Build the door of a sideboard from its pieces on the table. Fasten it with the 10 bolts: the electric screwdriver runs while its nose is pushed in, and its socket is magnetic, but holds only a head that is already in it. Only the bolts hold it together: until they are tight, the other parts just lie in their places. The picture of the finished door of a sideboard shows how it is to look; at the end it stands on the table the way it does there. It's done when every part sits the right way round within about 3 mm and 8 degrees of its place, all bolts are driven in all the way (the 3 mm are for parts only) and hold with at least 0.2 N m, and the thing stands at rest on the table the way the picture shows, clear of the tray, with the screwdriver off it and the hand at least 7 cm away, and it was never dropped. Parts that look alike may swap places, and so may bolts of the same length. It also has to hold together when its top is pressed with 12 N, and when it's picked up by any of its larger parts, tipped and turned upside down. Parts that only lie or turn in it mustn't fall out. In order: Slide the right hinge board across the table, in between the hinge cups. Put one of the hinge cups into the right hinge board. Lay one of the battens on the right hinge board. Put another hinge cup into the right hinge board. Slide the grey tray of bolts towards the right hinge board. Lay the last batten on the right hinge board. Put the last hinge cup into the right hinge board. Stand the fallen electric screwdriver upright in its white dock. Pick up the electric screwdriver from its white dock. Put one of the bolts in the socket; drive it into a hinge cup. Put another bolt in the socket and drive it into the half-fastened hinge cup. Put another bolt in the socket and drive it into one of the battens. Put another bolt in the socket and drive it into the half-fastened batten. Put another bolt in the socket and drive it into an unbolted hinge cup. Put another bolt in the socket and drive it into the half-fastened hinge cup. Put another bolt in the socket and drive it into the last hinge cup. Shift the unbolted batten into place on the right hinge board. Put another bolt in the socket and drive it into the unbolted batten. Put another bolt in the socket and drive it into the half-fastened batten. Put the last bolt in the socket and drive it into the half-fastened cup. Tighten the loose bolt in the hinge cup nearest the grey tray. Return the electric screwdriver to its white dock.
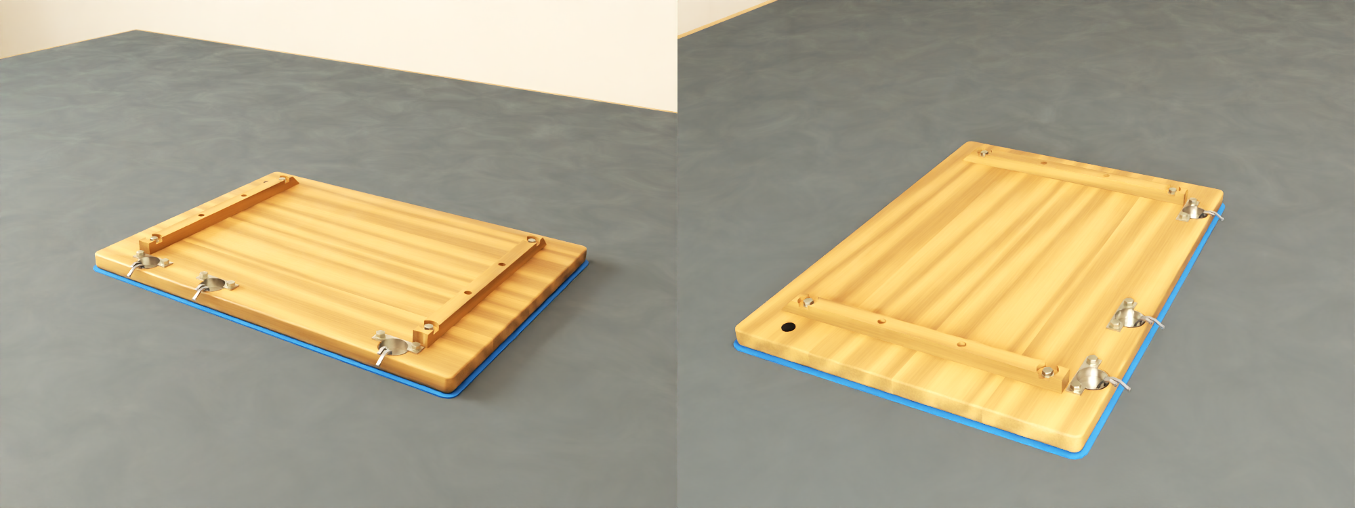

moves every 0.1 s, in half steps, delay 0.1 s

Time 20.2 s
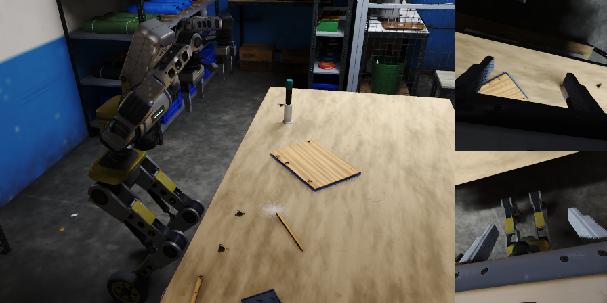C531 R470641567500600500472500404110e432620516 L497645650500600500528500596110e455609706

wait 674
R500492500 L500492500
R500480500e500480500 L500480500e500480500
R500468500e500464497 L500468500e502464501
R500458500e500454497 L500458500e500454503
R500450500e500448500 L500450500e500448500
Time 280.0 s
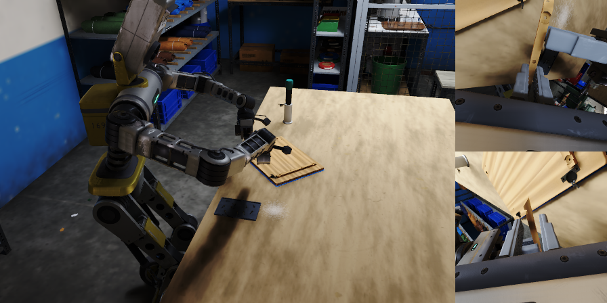C531 R529699573502571571498571429026e488648476 L516700575500571429498429429009e470661669

R499476477 L502500504
R500478476 L505500510504498501500
R499480480 L511500518507496504500
R500484484 L519502530512494505500
R499490492 L528504544519492506500
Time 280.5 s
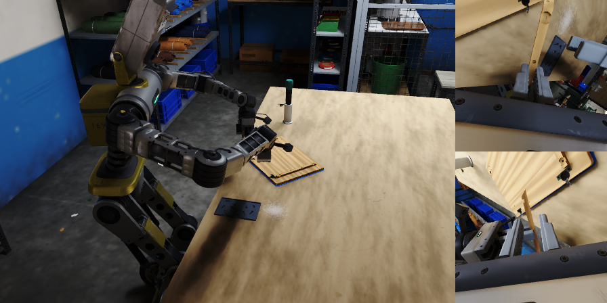C531 R529692567502571571498571429026e486645471 L518701578500573432501432427009e470660669

L535508557525488508500
L541508568527486508500
L548512579532484509500
L551514585535482509500
L554514584536480508500e522472490
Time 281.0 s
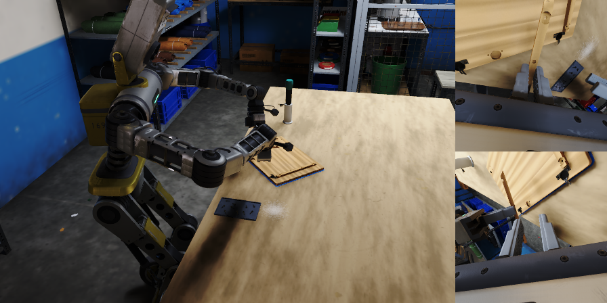C531 R529692567502571571498571429026e486644470 L530703599500589455518456412009e474654669

L554516584536480508500
L552520586534480506500
L548522582534480503500
L545520576533482502500
L540516567527484502500
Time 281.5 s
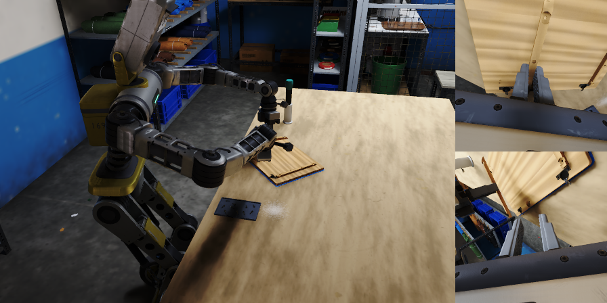C531 R529692567502571571498571429026e486644470 L542708620500599483535484408009e479650665

L532514555523486501500
L525510541517490499500
L517508526511494499500
L509506514506496500500
L505502507503498500500
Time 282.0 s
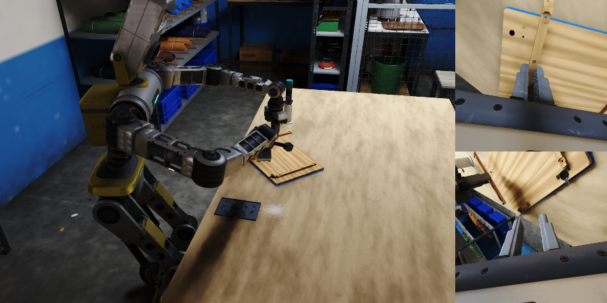C531 R529692567502571571498571429026e486644470 L549711631500600499545499410009e483649660

hold
hold
hold
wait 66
L496504499
L490508499
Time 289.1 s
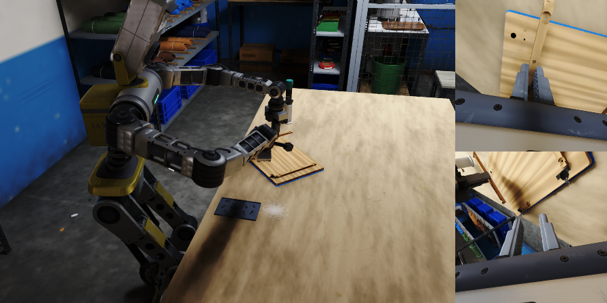C531 R529692567502571571498571429026e486644470 L549711632500600500545500411009e483649660

L477512501
L466518502
L463522502
L465522501e482500524
Re502494501 L472520499
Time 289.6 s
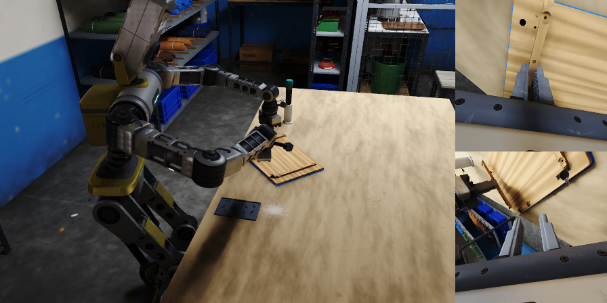C531 R529692567502571571498571429026e486645470 L541716632500600500545500411009e479650665

L482516500
L492512501
L497508500
L500504500
hold
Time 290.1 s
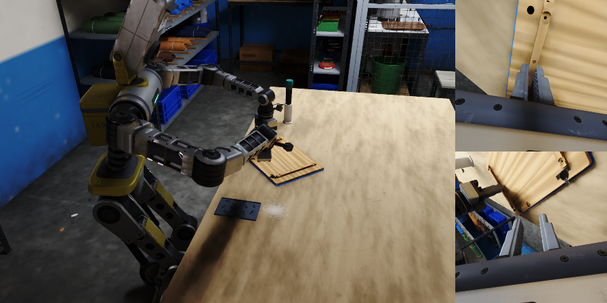C531 R529692567502571571498571429026e486644470 L538719632500600500545500411009e477650667

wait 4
L500504500
L500508500
L501508498
L501506498
L502506501
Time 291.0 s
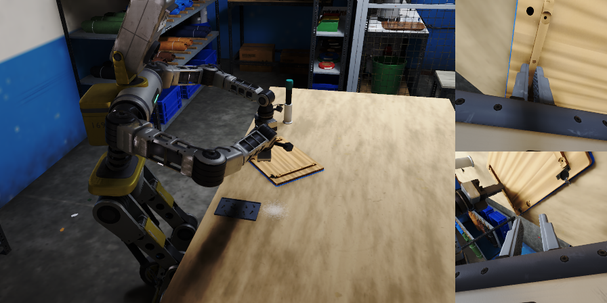C531 R529692567502571571499571429026e486644470 L538720632500600500545500411009e477651667

L500504503
L497506503
L495506503
hold
L494506500
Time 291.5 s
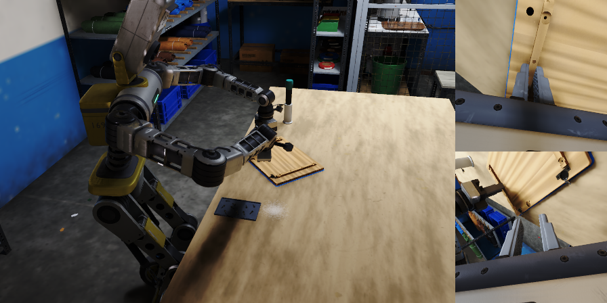C531 R529692567502571571498571429026e486644470 L538720632500600500545499411009e477651667

L494506498
L495506496
L498506496
L500506497
L498506499500498500500
L497506500500494500500
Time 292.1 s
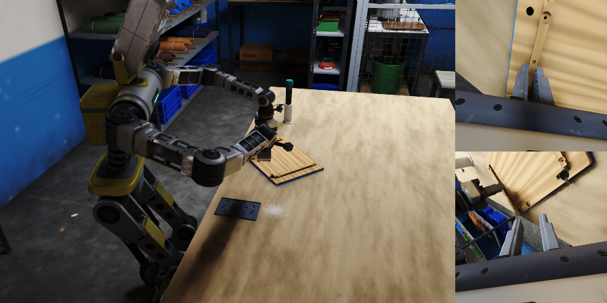C531 R529692567502571571499571429026e486644470 L538720632500600500545500411009e477651667

hold
hold
L497506500499504502500
L497506500499510502500
hold
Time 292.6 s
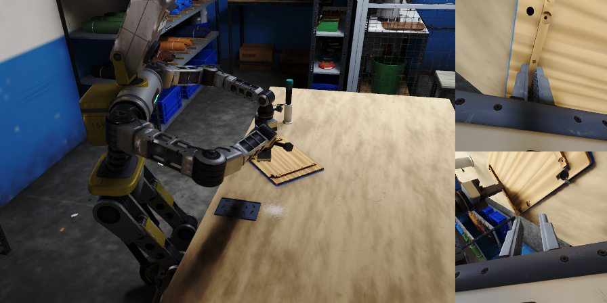C531 R529692567502571571498571429026e486644470 L538720632500600500545500411009e477651667

hold
L497506500502502501500
L497506500502498501500
hold
hold
hold
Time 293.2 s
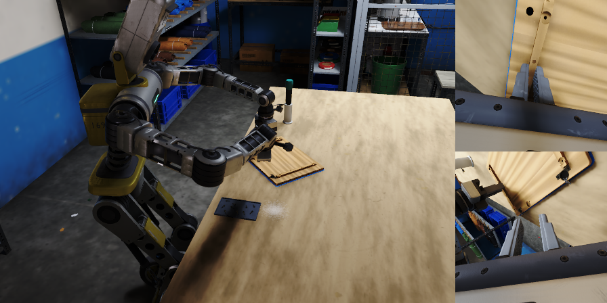C531 R529692567502571571498571429026e486644470 L538720632500600500545500411009e477651667

hold
Le481568488
hold
hold
hold
hold
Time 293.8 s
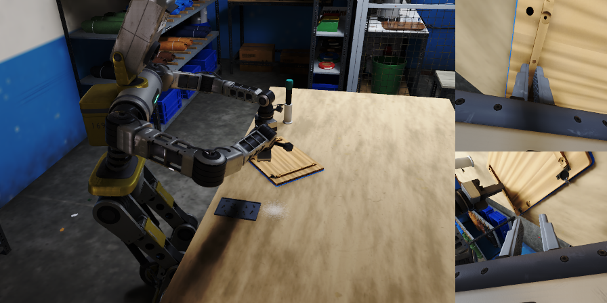C531 R529692567502571571499571429026e486644470 L538720632500600500545500411009e475659665

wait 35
L497506500499500502514
L497504500499500502513
L500502500
hold
hold
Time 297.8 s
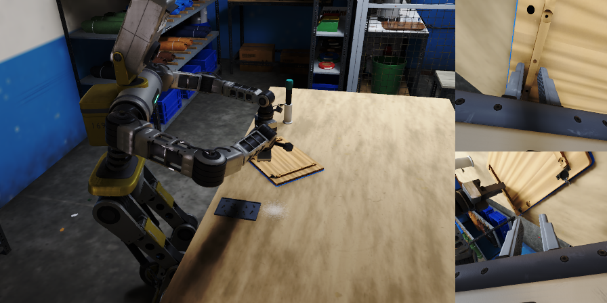C531 R529692567502571571498571429026e486644470 L538721632500600500545500411022e474659665

L502498501
hold
L500496500
L500492500
L500482500
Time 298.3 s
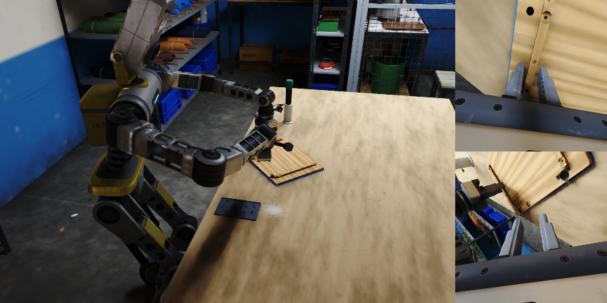C531 R529692567502571571498571429026e486644470 L538720632500600500545500411022e475659665

L500474500501500498508
L497462500
L492450501500500497500
L486436501500500494500
L480428501499500492500
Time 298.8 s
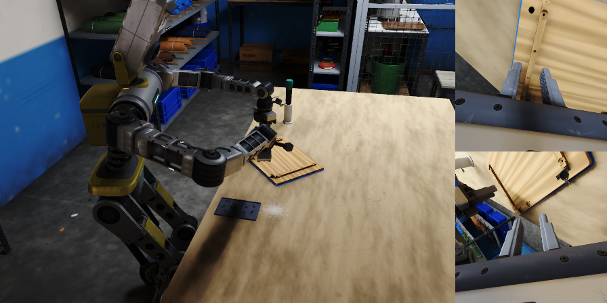C531 R529692567502571571498571429026e486644470 L537710632502600500545499411030e474656667

L473422500498500490500
L467416501499500489500
L463412502499500486500
L462412501499500483500
L459412501499500483500
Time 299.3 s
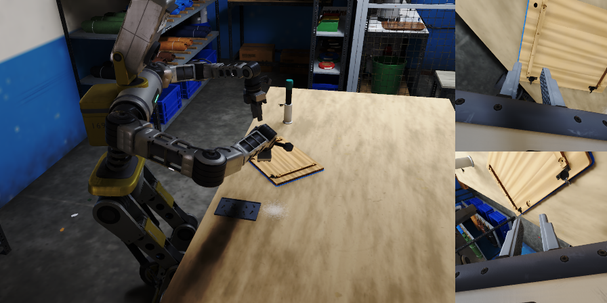C531 R529692567502571571498571429026e486644470 L529687632514599500544493411030e467649676

L459412501499500483500
L462416501499500486500
L465424501498500487500
L470436501499500489500
L476446500501500490500
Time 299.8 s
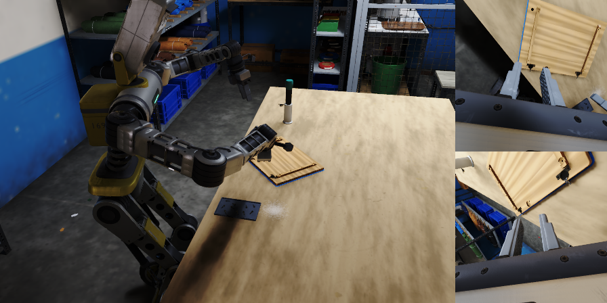C531 R529692567502571571498571429026e486644470 L518664632529596499543486411030e459641683

L483462501500500494500
L490476502498500496500
L494488500
L498496499
hold
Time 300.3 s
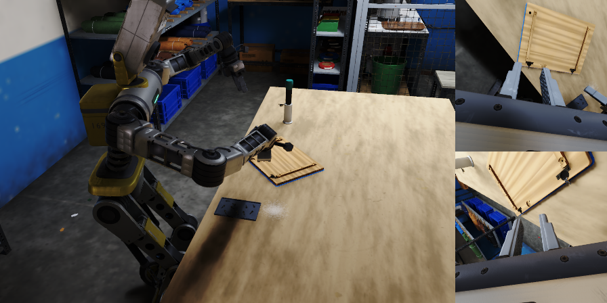C531 R529692567502571571498571429026e486644470 L514656632534594499542484411030e457638684

hold
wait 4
B500500501
R500500503500498500500 L497500503 B500500506
R501500511500496500500 L494500510500498500500 B500500513
R500500521500494500500 L488500519500496500500 B500500521
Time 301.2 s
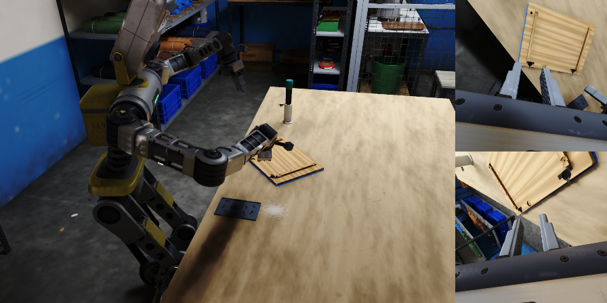C531 R529692570500571571501571429026e488644472 L513656635534594500544484412030e454637685

R498500527500494500500 L485500524500494500500 B500500529
R496500529500494500500 L482500524500492500500 B500500537
R496500529500494500500 L480500523500492500500 B500500544
R495500527500494500500 L482500521500494500500 B500500550
R495500524500494500500 L480500520500494500500 B500500556
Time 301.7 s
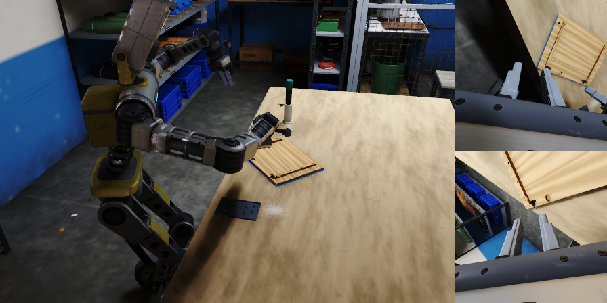C531 R526692592487571570513571431026e499645487 L498656653533594506560484422030e433636691

R494500522500494500500 L480500517500494500500 B500500562
R492500522500494500500 L481500515500494500500 B500500567
R493500520500496500500 L484500512 B500500571
R494500516500496500500 L485500511500496500500 B500500575
R492498512500496500500 L485500508 B500500578
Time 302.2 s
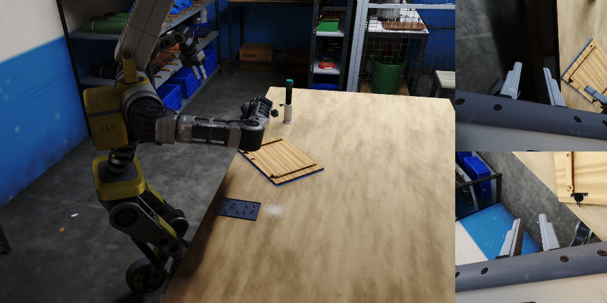C531 R512692625466571562533571438026e514646517 L467656675530594516580484443030e393634692

R491498511 L488500505500496500500 B500500580
R495500509500498500500 L489500504 B500500581
R498500506 L493500502 B500500582
R497500503 L496500502 B500500582
B500500581
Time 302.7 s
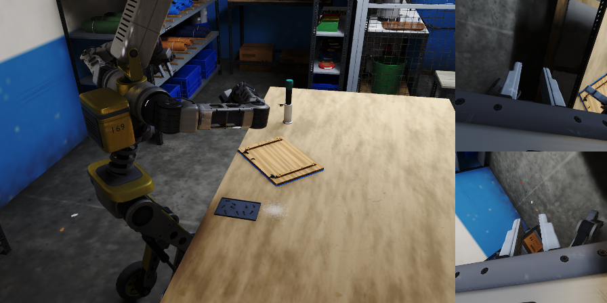C531 R485692655448570548552571452026e522646553 L426656687524594525595483472030e351632679

B500500579
R503500497 L504500498 B500500577
R507500495 L508500499 B500500574
R510500495501502498500 L510500501499502502500 B500500570
R511500494500504500500 L511500502499504502500 B500500566
